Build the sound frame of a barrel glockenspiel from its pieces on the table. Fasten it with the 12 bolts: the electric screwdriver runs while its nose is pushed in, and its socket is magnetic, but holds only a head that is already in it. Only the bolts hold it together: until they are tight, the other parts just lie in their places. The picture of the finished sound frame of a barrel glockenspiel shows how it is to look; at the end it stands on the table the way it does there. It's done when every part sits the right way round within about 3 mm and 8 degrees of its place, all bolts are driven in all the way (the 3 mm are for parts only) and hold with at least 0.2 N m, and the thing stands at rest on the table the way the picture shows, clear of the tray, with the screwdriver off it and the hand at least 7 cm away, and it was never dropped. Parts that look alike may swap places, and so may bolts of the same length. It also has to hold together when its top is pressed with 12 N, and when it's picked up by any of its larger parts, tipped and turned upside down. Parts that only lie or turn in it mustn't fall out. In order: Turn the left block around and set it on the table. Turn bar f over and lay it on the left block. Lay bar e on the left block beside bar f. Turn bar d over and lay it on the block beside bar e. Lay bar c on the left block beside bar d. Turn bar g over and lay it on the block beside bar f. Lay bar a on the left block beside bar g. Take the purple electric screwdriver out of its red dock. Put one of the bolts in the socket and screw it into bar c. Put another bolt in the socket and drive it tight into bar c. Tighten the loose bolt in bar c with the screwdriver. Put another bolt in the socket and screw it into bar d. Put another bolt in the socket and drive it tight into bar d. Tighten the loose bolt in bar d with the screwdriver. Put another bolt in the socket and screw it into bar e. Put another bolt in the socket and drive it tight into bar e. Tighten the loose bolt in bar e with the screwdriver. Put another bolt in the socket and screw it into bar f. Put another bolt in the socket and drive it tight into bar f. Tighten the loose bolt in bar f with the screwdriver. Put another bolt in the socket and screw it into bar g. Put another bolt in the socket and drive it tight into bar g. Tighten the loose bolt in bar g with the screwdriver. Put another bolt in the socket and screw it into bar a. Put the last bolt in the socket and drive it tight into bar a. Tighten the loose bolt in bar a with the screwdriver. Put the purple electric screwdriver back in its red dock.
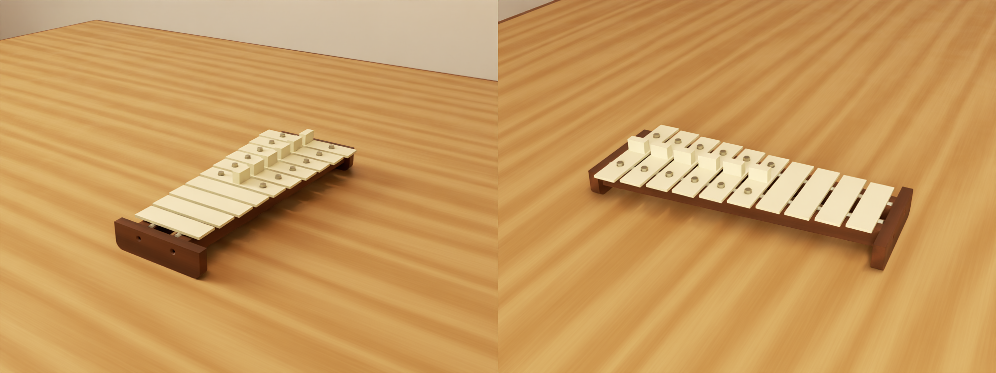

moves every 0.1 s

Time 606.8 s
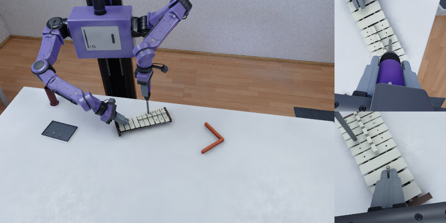C545 R449749477575567501502499400002e343707529 L474715494497600500524501597037e515643566

hold
hold
L500502500
L500500499
L500499499
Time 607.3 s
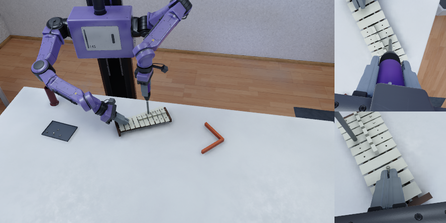C545 R449749477575567501502499400002e343707529 L474715494497600500524501597037e515643566

hold
hold
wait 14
L500499499
L500495499
L499488496500501503500
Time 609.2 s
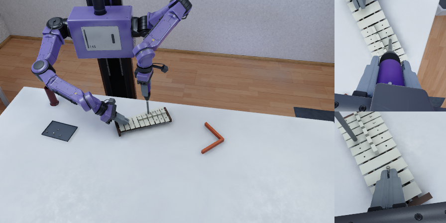C545 R449749477575567501502499400002e343707529 L474714494497600500524500597037e515643566

L496479491500503509500
R500501500 L491473481498507518500
R499497500 L486472470497511529500
R494492499 L484475463496513535500
R486486499 L484482465496511533500
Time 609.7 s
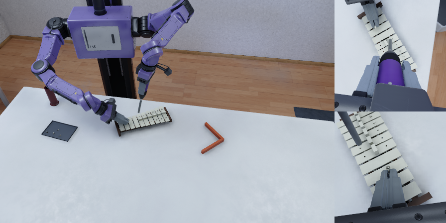C545 R449748477574567501502500400002e343707529 L470705486470595501533510594037e518648563

R482484500 L485490474496508525500
R486486501 L487499486497504514500e504518489
R494490501 L491503494498502506500
R499495501 L495504499
L498502500
